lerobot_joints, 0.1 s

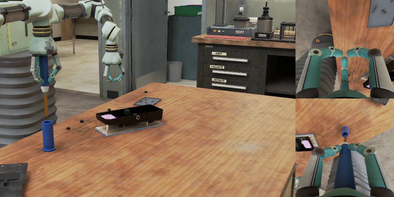R joints 101 61 -89 125 -118 116 9, 388 -283 263, -1 2 -100, -96 -28 0, 23, tips 0 -18 145, 18 7 146, -17 12 146. L joints 108 66 -127 123 107 -81 -81, 380 344 120, 0 0 -100, 94 34 0, 12, tips 0 14 133, 12 -7 133, -12 -7 133. Torso joints 364. Base. Camera 1161 -1546 576, -29 92 -26, 95 30 0
{"right_j1.pos": 100.8, "right_j2.pos": 61.4, "right_j3.pos": -88.6, "right_j4.pos": 124.8, "right_j5.pos": -117.8, "right_j6.pos": 116.4, "right_j7.pos": 8.8, "right_grip.pos": 16, "right_thumb_x.pos": 0.0, "right_thumb_y.pos": -17.7, "right_thumb_z.pos": 145.4, "right_index_x.pos": 18.4, "right_index_y.pos": 7.0, "right_index_z.pos": 146.0, "right_middle_x.pos": -16.7, "right_middle_y.pos": 11.7, "right_middle_z.pos": 146.2, "left_j1.pos": 107.6, "left_j2.pos": 66.1, "left_j3.pos": -127.3, "left_j4.pos": 123.3, "left_j5.pos": 107.3, "left_j6.pos": -80.8, "left_j7.pos": -81.1, "left_grip.pos": 8, "left_thumb_x.pos": 0.0, "left_thumb_y.pos": 14.0, "left_thumb_z.pos": 132.6, "left_index_x.pos": 12.1, "left_index_y.pos": -7.0, "left_index_z.pos": 132.7, "left_middle_x.pos": -11.9, "left_middle_y.pos": -7.0, "left_middle_z.pos": 132.6, "t1.pos": 364.2, "forward.pos": 0.0, "left.pos": 0.0, "turn_left.pos": 0.0}

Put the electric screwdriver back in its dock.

{"right_j1.pos": 97.6, "right_j2.pos": 61.6, "right_j3.pos": -89.0, "right_j4.pos": 125.1, "right_j5.pos": -119.0, "right_j6.pos": 113.5, "right_j7.pos": 10.2, "right_grip.pos": 6, "right_thumb_x.pos": 0.0, "right_thumb_y.pos": 7.2, "right_thumb_z.pos": 130.4, "right_index_x.pos": -14.6, "right_index_y.pos": -9.0, "right_index_z.pos": 123.0, "right_middle_x.pos": 15.1, "right_middle_y.pos": -7.5, "right_middle_z.pos": 122.2, "left_j1.pos": 107.6, "left_j2.pos": 66.1, "left_j3.pos": -127.3, "left_j4.pos": 123.3, "left_j5.pos": 107.3, "left_j6.pos": -80.8, "left_j7.pos": -81.1, "left_grip.pos": 8, "left_thumb_x.pos": 0.0, "left_thumb_y.pos": 14.1, "left_thumb_z.pos": 132.3, "left_index_x.pos": 12.2, "left_index_y.pos": -7.0, "left_index_z.pos": 132.7, "left_middle_x.pos": -12.1, "left_middle_y.pos": -6.6, "left_middle_z.pos": 132.8, "t1.pos": 364.3, "forward.pos": -0.1, "left.pos": 0.1, "turn_left.pos": 0.0}
